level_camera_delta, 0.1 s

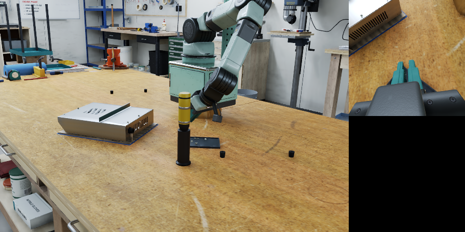R 59 375 1222, -45 73 51, 75 0 66, 10. Camera 1217, 0 29 96, 100 -1 0

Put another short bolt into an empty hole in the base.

R539519487501509501500
